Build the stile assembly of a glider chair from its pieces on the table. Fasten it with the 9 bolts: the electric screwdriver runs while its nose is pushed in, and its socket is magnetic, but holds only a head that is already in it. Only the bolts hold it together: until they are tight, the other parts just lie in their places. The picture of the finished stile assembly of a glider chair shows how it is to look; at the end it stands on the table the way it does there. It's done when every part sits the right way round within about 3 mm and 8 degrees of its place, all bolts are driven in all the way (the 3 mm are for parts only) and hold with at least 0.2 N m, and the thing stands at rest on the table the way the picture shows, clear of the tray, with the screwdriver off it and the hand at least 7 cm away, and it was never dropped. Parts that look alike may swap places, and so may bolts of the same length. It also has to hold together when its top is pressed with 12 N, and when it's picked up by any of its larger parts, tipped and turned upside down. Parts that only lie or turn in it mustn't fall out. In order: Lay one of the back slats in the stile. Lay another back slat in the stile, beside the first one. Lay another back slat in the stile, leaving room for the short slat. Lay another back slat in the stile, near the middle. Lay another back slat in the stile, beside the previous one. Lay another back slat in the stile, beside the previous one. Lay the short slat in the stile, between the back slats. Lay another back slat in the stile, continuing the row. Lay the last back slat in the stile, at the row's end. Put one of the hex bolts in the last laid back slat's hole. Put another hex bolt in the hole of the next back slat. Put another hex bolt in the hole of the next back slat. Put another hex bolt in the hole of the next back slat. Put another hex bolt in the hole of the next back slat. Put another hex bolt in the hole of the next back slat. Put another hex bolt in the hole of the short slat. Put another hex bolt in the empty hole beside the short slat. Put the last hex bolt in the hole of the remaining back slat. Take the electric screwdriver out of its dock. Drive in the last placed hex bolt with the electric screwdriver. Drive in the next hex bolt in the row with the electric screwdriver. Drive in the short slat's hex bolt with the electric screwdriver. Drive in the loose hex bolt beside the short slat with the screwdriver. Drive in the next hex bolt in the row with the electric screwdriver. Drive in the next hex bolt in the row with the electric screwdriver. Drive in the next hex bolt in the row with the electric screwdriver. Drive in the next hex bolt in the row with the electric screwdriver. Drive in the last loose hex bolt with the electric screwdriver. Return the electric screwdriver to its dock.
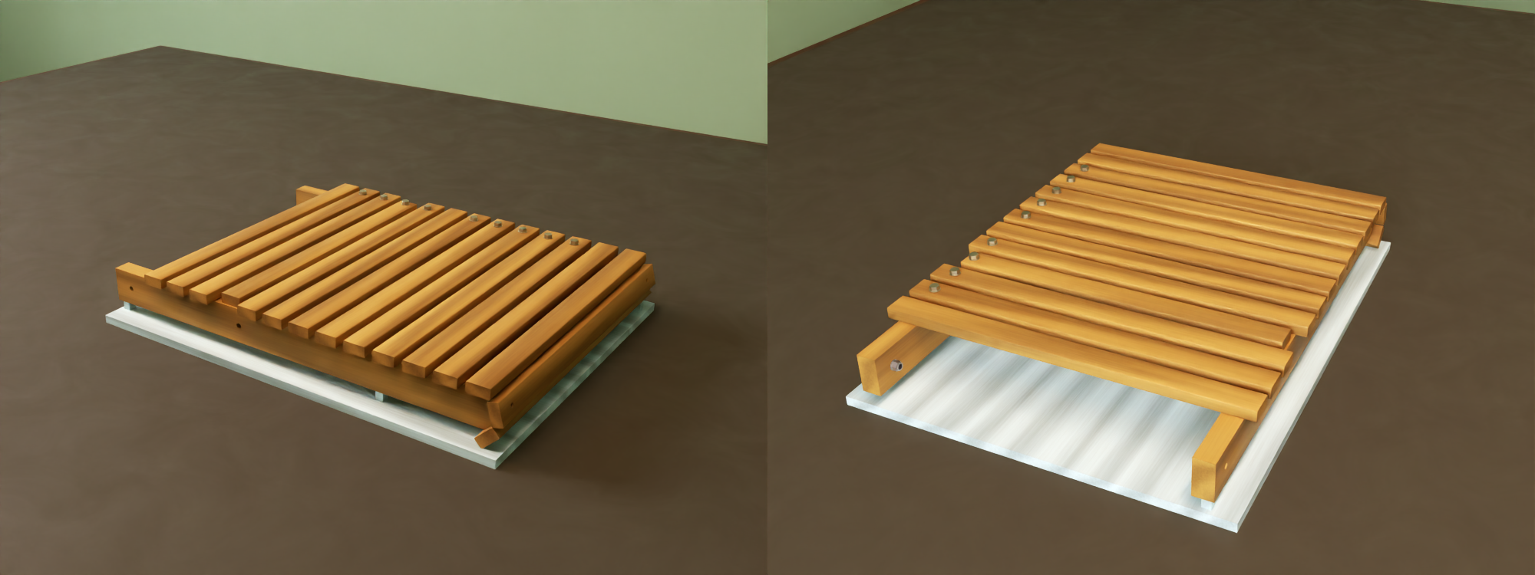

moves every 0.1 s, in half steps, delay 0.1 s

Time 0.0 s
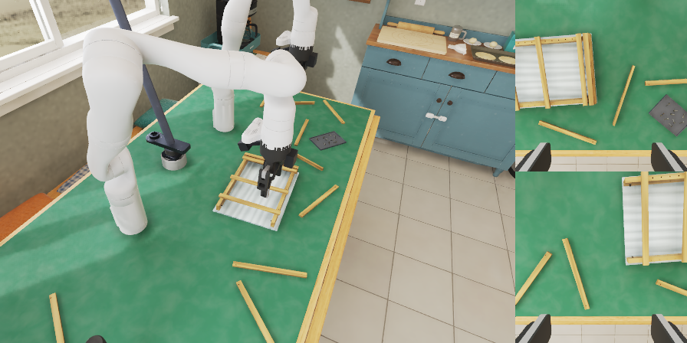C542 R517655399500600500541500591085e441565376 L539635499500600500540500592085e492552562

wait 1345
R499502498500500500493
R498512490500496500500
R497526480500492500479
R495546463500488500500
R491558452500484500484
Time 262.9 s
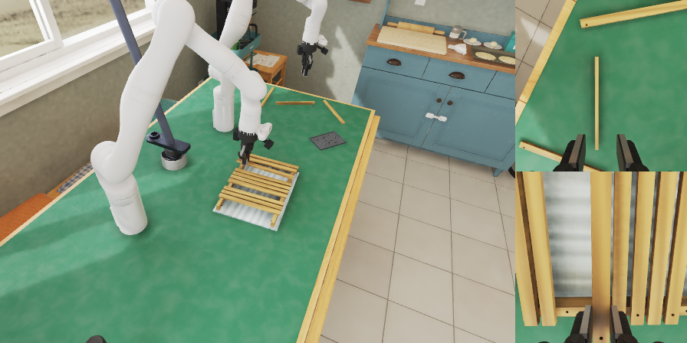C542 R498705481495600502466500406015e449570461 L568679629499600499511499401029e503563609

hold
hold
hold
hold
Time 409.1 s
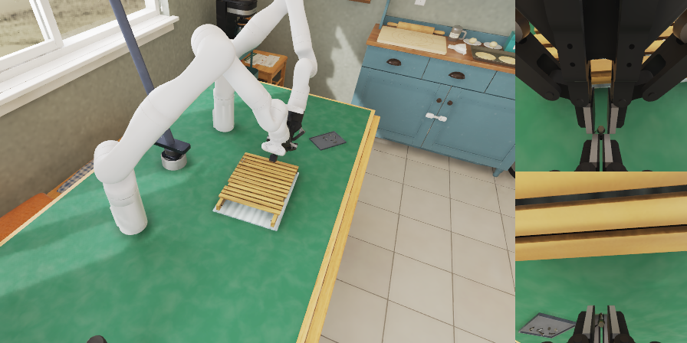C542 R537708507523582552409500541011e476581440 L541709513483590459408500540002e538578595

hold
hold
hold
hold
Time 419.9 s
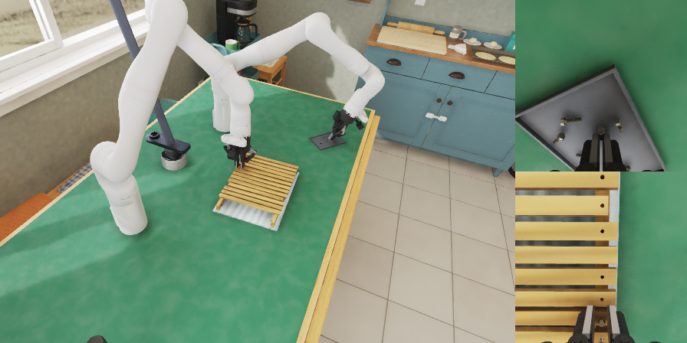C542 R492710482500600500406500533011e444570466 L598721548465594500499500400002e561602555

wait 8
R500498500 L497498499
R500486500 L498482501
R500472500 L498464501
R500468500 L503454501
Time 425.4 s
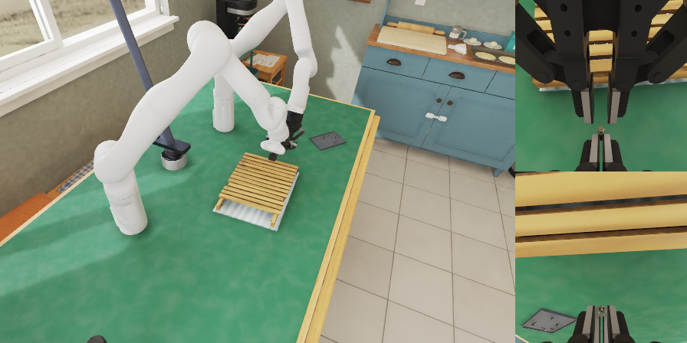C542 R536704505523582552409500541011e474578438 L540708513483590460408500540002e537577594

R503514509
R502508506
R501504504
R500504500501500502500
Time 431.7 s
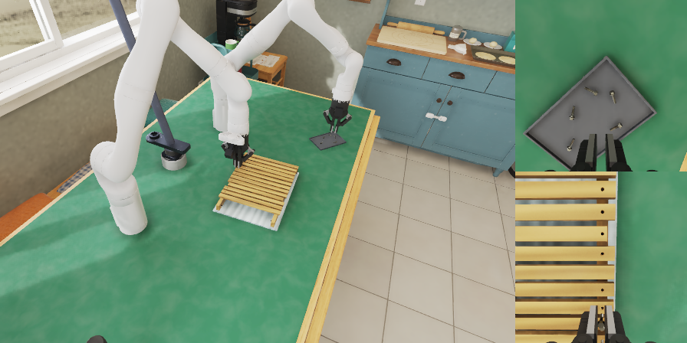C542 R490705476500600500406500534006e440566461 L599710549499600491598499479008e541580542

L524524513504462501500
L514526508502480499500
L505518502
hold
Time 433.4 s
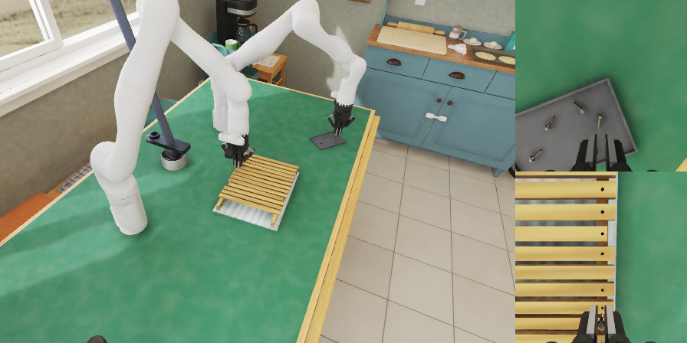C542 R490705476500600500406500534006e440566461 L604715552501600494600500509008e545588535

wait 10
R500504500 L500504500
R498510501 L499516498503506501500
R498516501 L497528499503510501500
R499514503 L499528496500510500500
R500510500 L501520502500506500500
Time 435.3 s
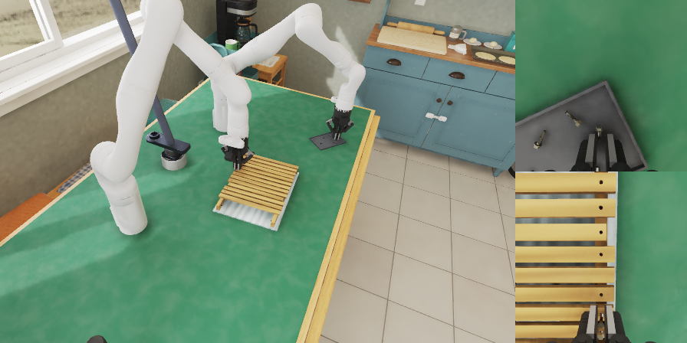C542 R490708477500600500406500534006e442568463 L604721552500600495600500502008e548591534

hold
hold
hold
hold
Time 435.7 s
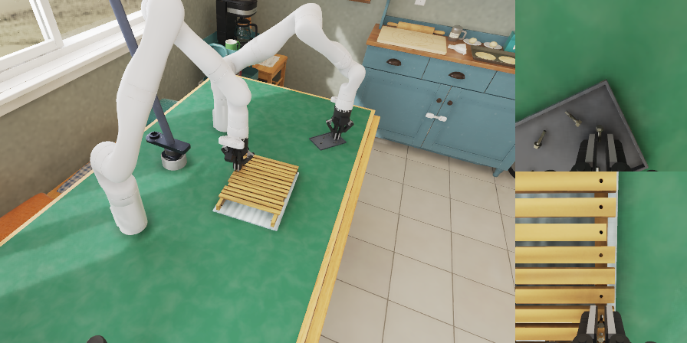C542 R490709477500600500406500534006e443568463 L604721552500600495600500502008e548591534

Le500496513
hold
hold
hold
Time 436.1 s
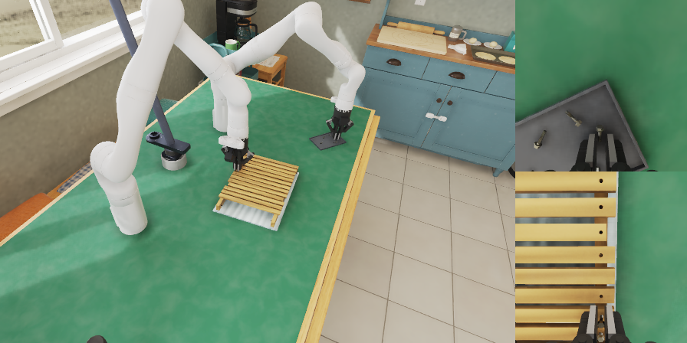C542 R490709477500600500406500534006e443568463 L604721552500600495600500502008e548590536

hold
L500502500500500500497
R500504500
R500506500
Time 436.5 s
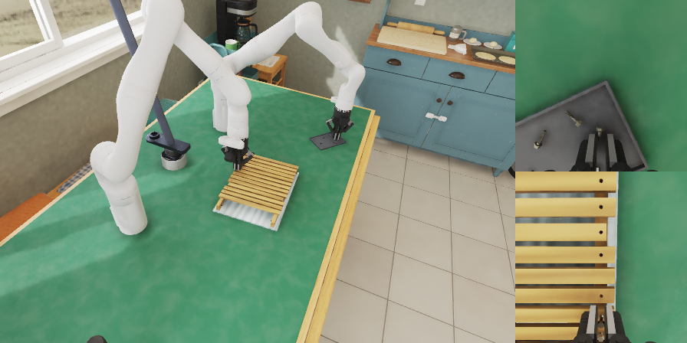C542 R490709477501600500406501534006e443568463 L604721552500600495600500502006e548590536

R500508500501500502500 L500496500
R500506500501500502505
R500504500500500500500 L500502500
hold
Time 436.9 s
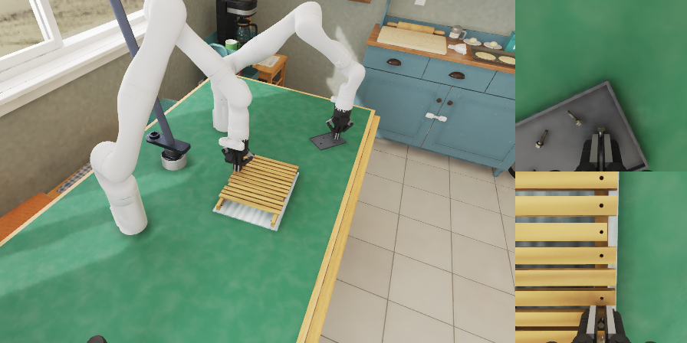C542 R490710477500600500406500534006e444569464 L604721552500600495600500502002e548590536

L500504500
hold
hold
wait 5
Le502496510
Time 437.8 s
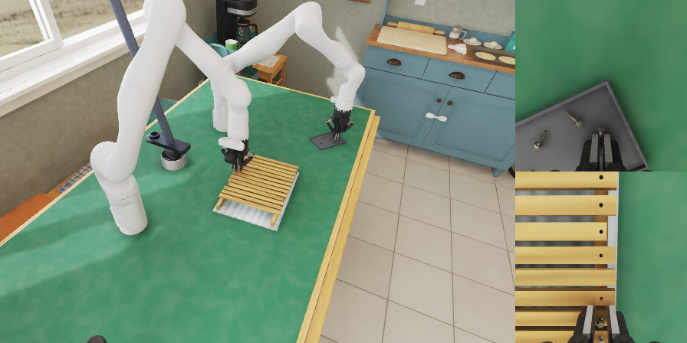C542 R490710477500600500406500534011e444569464 L604721552500600495600500502002e548590536

hold
hold
hold
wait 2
R500490500 L501490502
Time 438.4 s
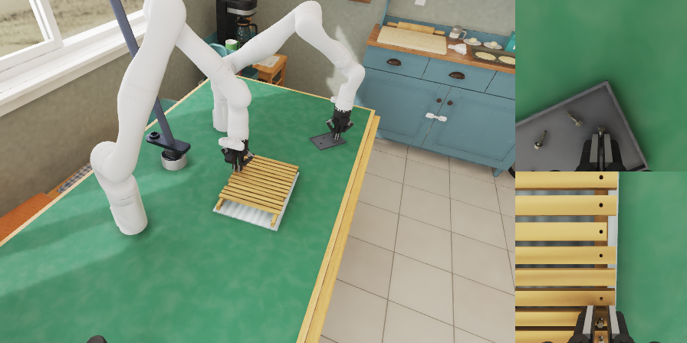C542 R490710477500600500406500534011e444569464 L604721552500600495600500502002e548590537

R502476499 L503472501
R502468499 L504458501
R502470499 L501460497
R514478508506500498500 L492474496498512501500
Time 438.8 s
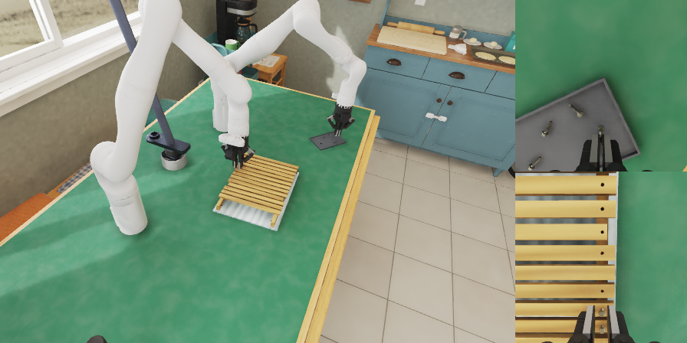C542 R490706477500600500406500533011e441567462 L604716552500600495600500502002e546587538

R532486518513502495500 L484488491496526499500
R556492531521504492500 L474496486492540501500e492478537
R580492545527504488500 L467496480490550502500e491474550
R593492551533504486500 L465494479489554500500e490472561
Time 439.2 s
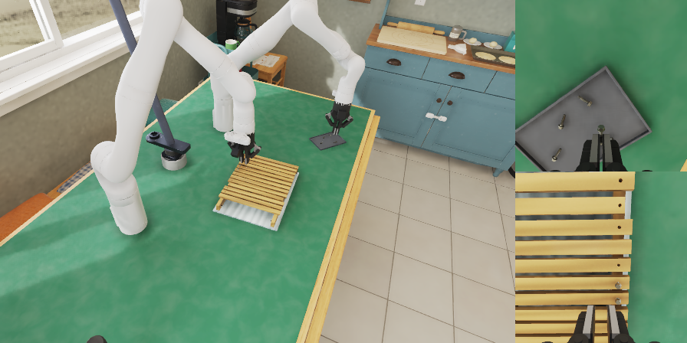C542 R499703482505599511406501535011e443566458 L600713550498600491598500481002e544583541

R598490552536504487500 L465496474489556498500e491474569
R597488550538504486500 L464498477486556497500e493478573
R596484554539504486500 L466496478485556495500
R595486555538506486500 L467496480485556495500
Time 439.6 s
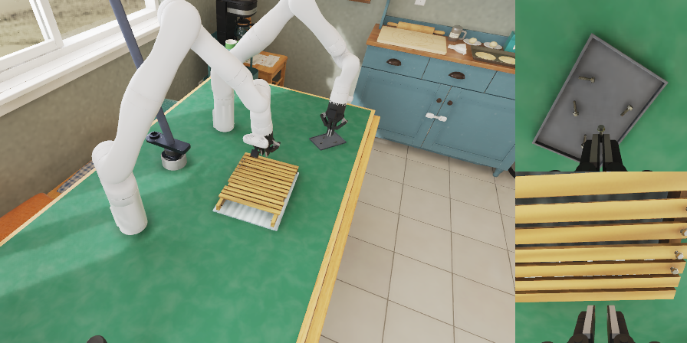C542 R519701493515593534407501538011e455568449 L592712545495599484582495443002e542578555

R588496553536504487500 L466496478485558495500
R567510544526504490500e567538456 L463498480485556493500
R539522531515502495500 L464496477484556491500
R515522524 L465496479484556491500
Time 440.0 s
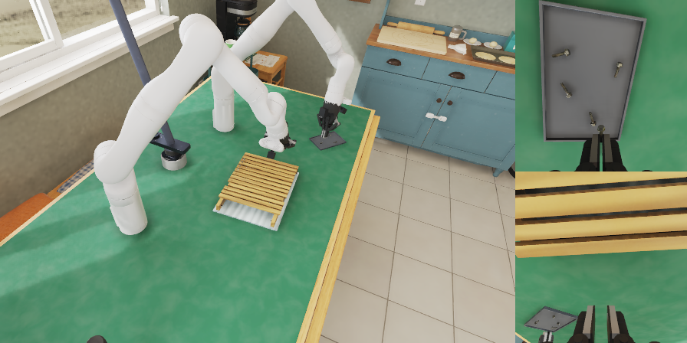C542 R535701503523583552409500541011e469575439 L585712540492597477551484416002e541576564

L462496478481556490500
L463496480481554488500
L465496479483554487500
L464496477483554487500
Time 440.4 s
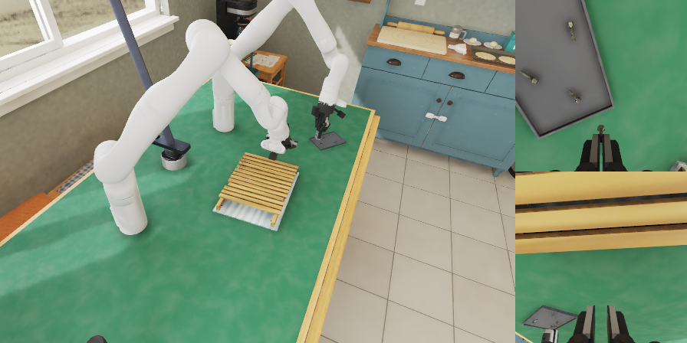C542 R536703505523582553409500540011e473577438 L578711536488594469512470405002e539575572

L461498480480554486500e499506556
L463498481479552484500
L465498481479552484500
L464496477479552482500
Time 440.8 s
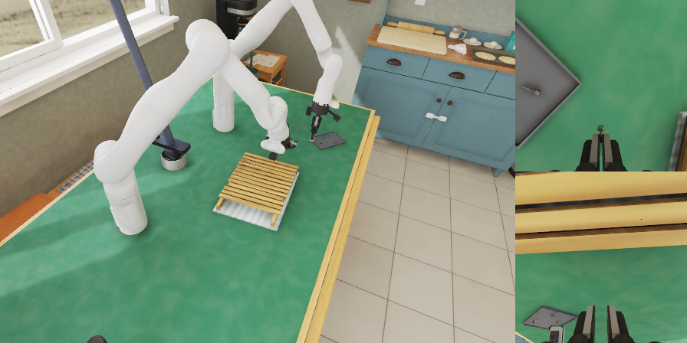C542 R536703505523582553409500540011e473577438 L570710531485591462471459413002e539575582

L465496479478552480500
L462496478478552480500
L464496477477552479500
L462496478477552477500
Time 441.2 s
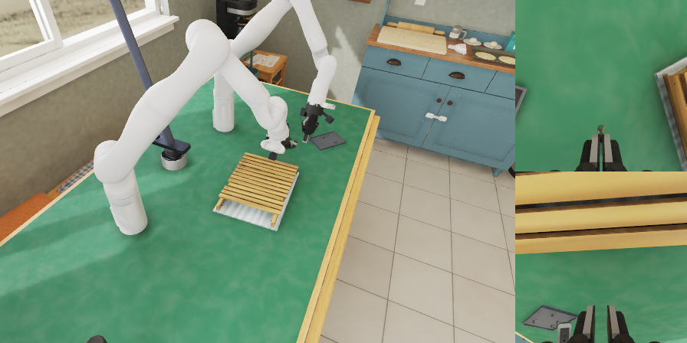C542 R536703505523582553409500540011e473577438 L562710527481587455436454438002e539578592

L462496478477552477500
L462498478476552475500
L462498478473552474500
L461496476473552472500
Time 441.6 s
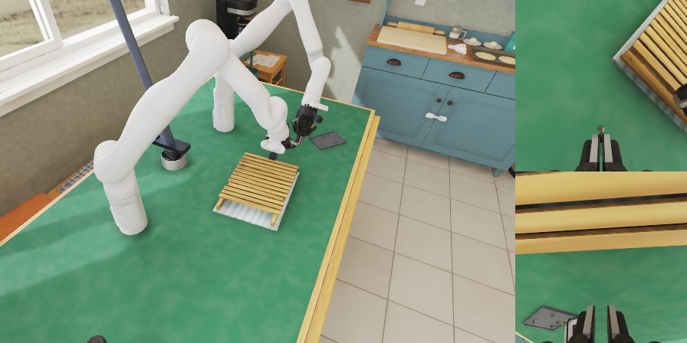C542 R536703505523582553409500540011e473577438 L554709522478583448411461476002e540583603

L461494476472552470500
L456496473471552468500
L454498474468554465500
L461500476472546470500
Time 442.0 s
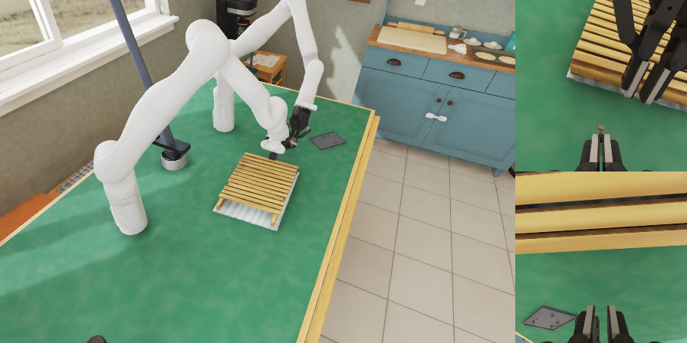C542 R536703505523582553409500540011e473577438 L546708516475576441403483519002e542592615

L476508486480530480500
L485510493490516489500
L495506498496506495500
hold
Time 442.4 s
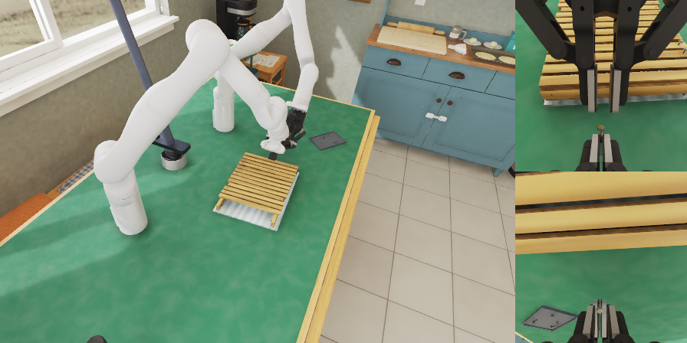C542 R536703505523582553409500540011e473577438 L541709514473572437408499539002e544602622

hold
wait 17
R503504501
R504512505
R505520509499500503500
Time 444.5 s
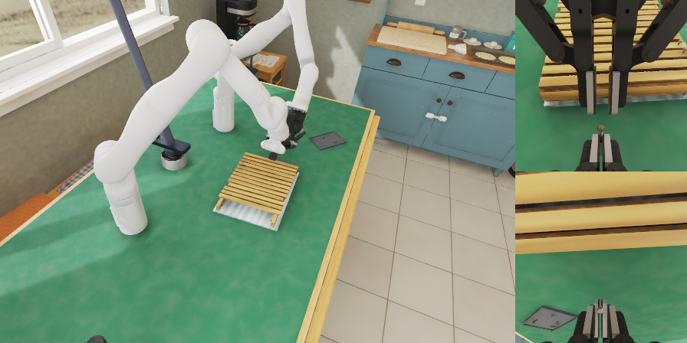C542 R536704505523582553409500540011e473578438 L541709513473572437408500539002e544602622

R506518511
R505514509
R502510506
R501506504
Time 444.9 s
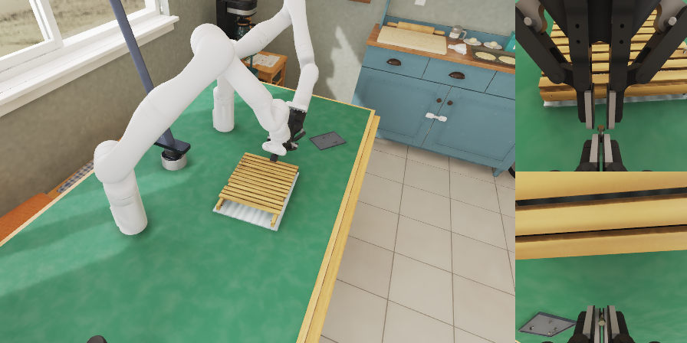C542 R537707507522582553409499540011e476580440 L541709513473572437408500539002e544602622

hold
R502500499500500500496
R500500500
hold
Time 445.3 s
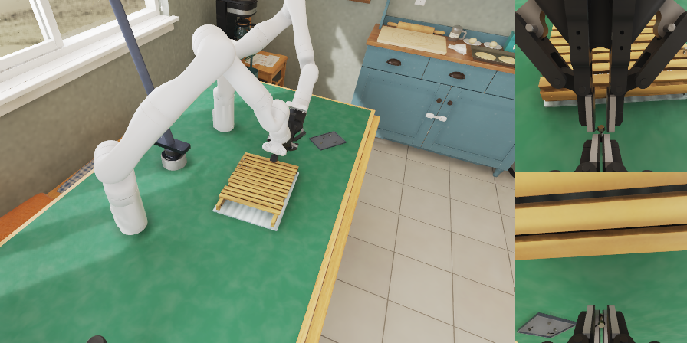C542 R537707507522582553408499540010e476581441 L541709513473572437408500539002e544602622

hold
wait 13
L500500500500502500503
hold
hold
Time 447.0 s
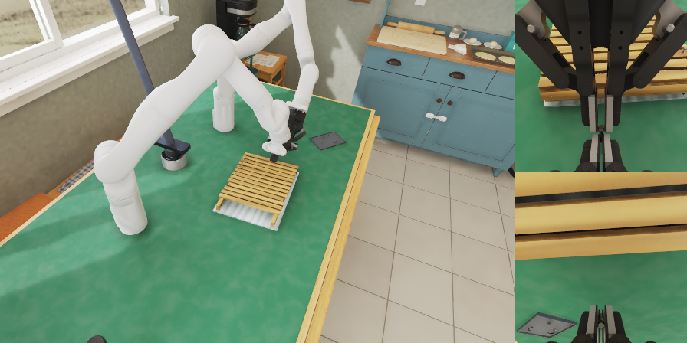C542 R537707507522582553408499540006e476581441 L541709513472572437408500540002e544602622

hold
R500500500 L501498502
L503490509
R499496498 L509480518
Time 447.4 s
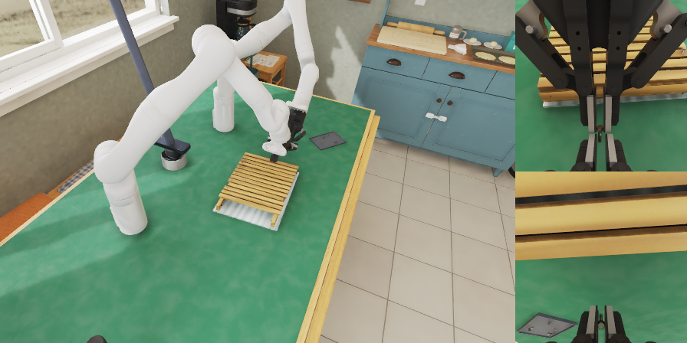C542 R537708507522582553408499540006e476581441 L541709514472572437408499540008e544602622

R496484489 L509478520
R487470477498500501500 L509484518502500499500
R468470465491498503500 L518494521511500494500
R442478457481496507500 L536502527521502488500
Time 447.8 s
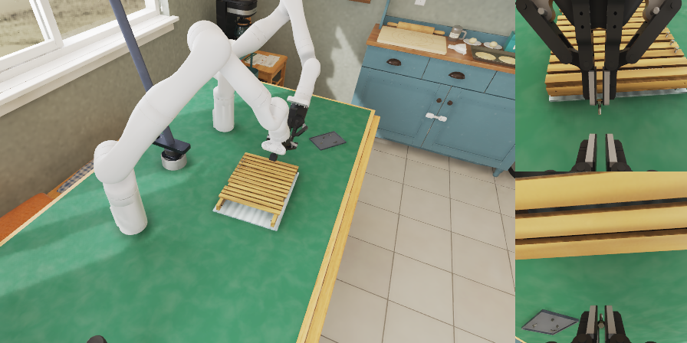C542 R536703503522583552409499540006e474578439 L543705518473573438408500540008e540599625

R424486449474496510500 L556508541532504482500
R417490443471498508500 L572512557542504476500
R415494442470498511500 L581510564550506473500
R413494442468496512500 L586508566552506473500
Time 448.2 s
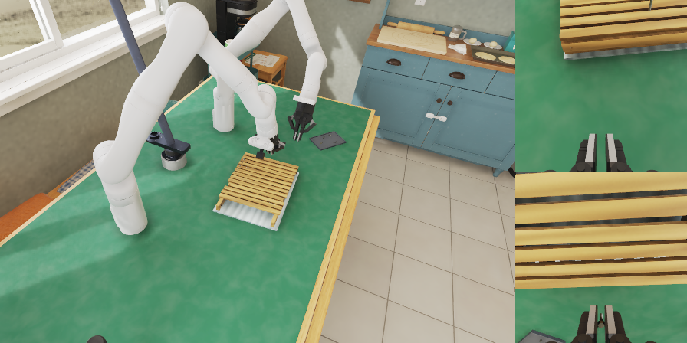C542 R520701493516592537408501538006e460570445 L555707528483589458409503542008e537585612

R415492442468496512500 L591508567554506472500
R413492442468496512500 L590510565554506472500
R413492442468498512500 L592508564554508472500
R416494445471496513500 L590508565554506474500
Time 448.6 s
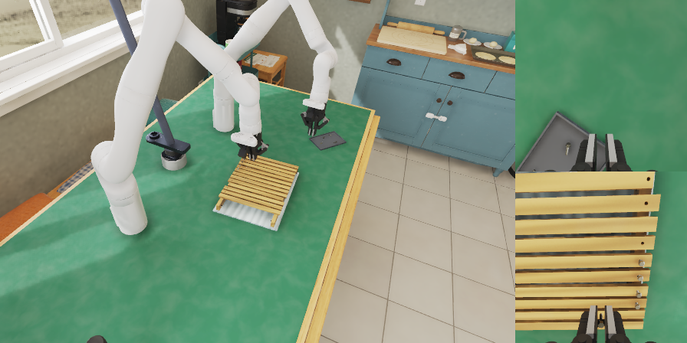C542 R502699481508598517407501536006e446564451 L574709541500600494412503548008e535573587

R430508453474496511500 L586508560552506474500
R446522464477498508500 L574512552546506479500
R470532481 L548522532531504485500
R488532491494500502500 L519526512
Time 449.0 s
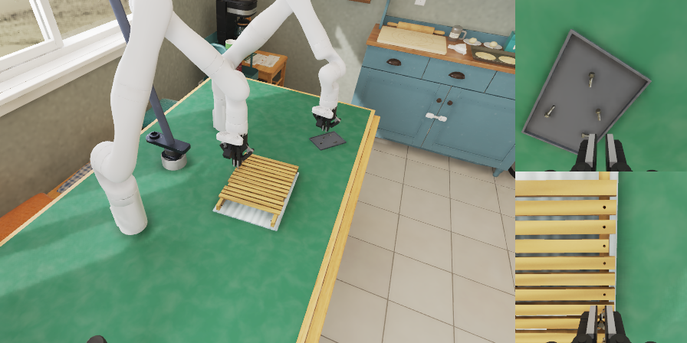C542 R489701472501600501406500534006e438562456 L591711553516595526414500552008e538574565

R499520498 L503522503
L501508502504500499500
L499502498
hold
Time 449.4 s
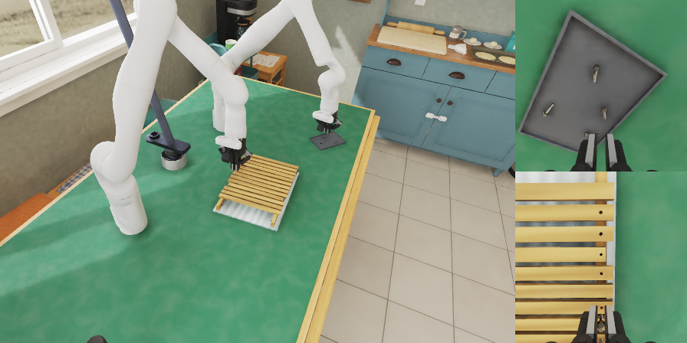C542 R488705471500600500406500534006e440564458 L592714553518594529415500552008e541576560

hold
hold
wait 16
R500504500498500501500 L498506501500498500500
R498512501496500501500 L496518501500492500500
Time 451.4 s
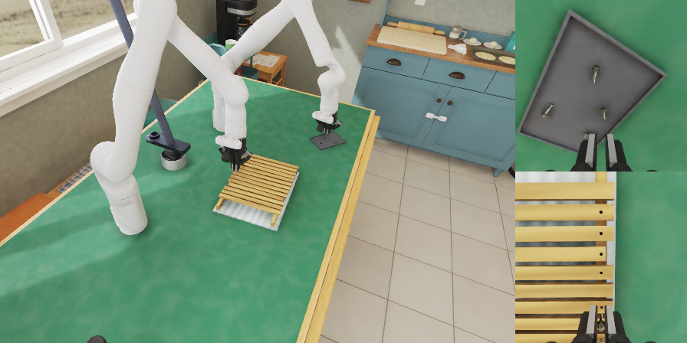C542 R488705471500600500406500534006e440564458 L592715554518594530415500552008e541576559

R498518501496498501500 L494528502500488500500
R500514500496498501500 L498526501500490500500
R501508502 L500518500
R501506502 L499514503500498500500
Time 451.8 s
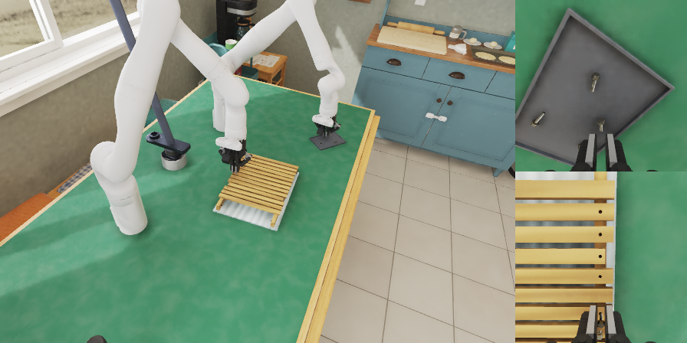C542 R488707471499600498406500533006e441566461 L591719554516594531411500546008e544579557

R500508500 L498508501
R500506500 L500504500
R500504500
hold
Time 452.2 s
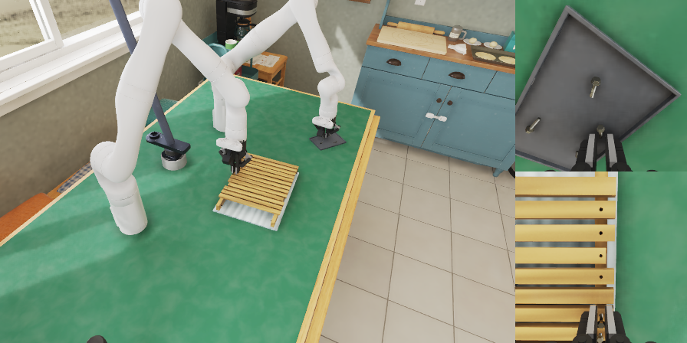C542 R488708472499600497406500533006e442567462 L591721554516594531411500545008e545580556

hold
R500500500
hold
hold
hold
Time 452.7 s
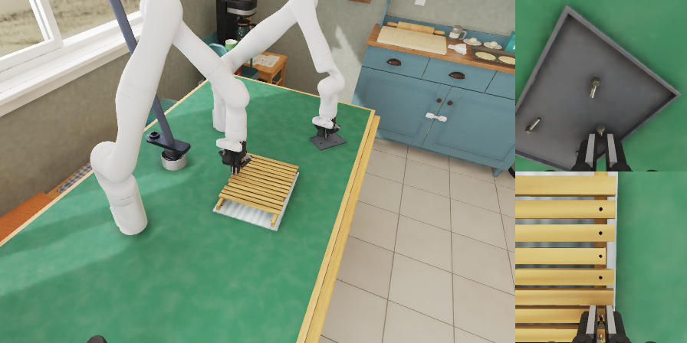C542 R488709472499600497406500533006e442567462 L591721554516594531411500545008e545580556

hold
hold
hold
R501502502 L500502500500500500497
R501504504
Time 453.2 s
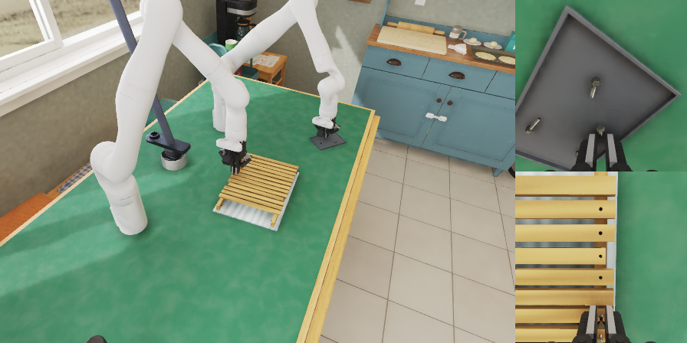C542 R488709472499600497406500533006e442567462 L591721554516594531411500545008e545580556

R501506502
R500508500
R500506500500500500505
R500504500
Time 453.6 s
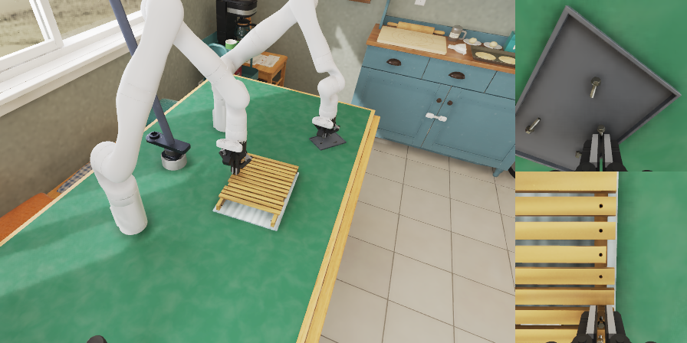C542 R488710472499600497406500533006e443568463 L591721554516594531411500545002e545580556

hold
hold
hold
hold
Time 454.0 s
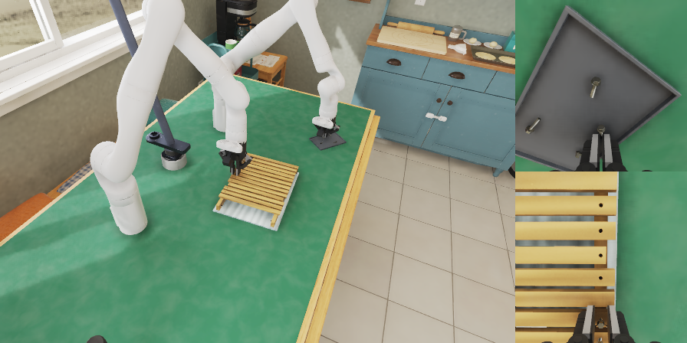C542 R488711472499600497406500533011e443568463 L591721554516594531411500545002e545580556

hold
hold
hold
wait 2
Le496498489
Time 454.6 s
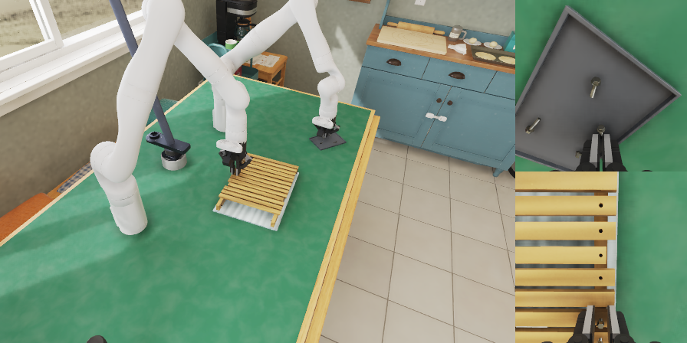C542 R488711472499600497406500533011e443568463 L591721554516594531411500545002e545580556

hold
hold
hold
hold
R500496500 L500498500
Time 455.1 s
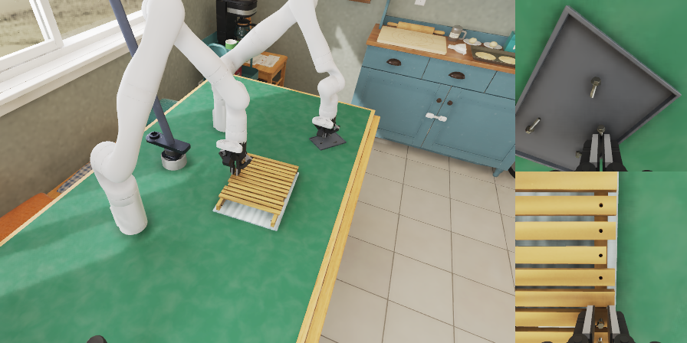C542 R488711472499600497406500533011e443568463 L591721554516594531411500545002e544580555

R500484500 L500482500
R503470501 L502464499
R503468501 L504456499
R504476501502500499500 L495466498498500501500
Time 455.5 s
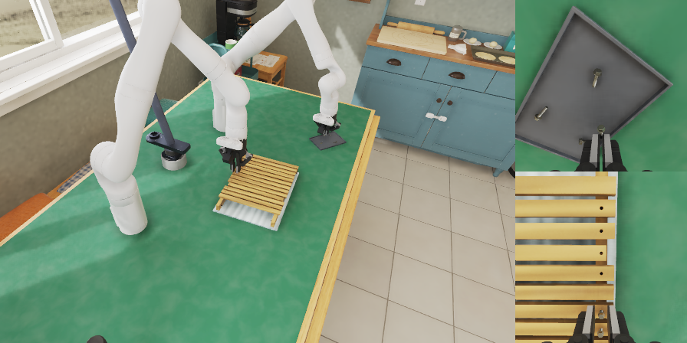C542 R489706472500600498406501533011e441566462 L591716554516594531411500546002e542578556

R517486511506502498500 L483478487492500503500
R536490523513502495500 L464490471484498508500
R555492535521502492500 L442496453474498511500
R572488544528504490500 L427494439469498514500
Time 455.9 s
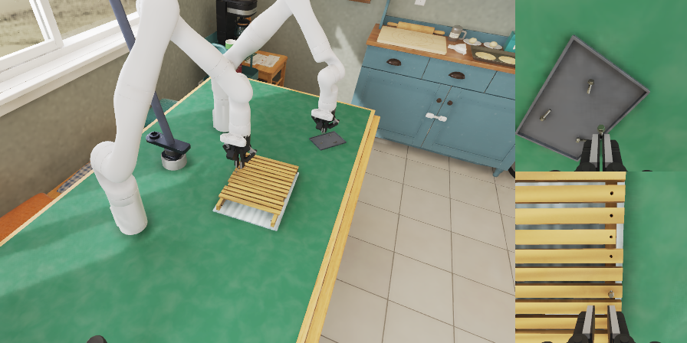C542 R494703476502600504406501534011e441565459 L586712550513596523411501545002e538574561

R582486551532504488500 L420490431465498515500
R588488553533504486500 L417488430464498517500
R588492555533504486500 L414488429462496518500
R588494555534504488500 L412490428461496521500
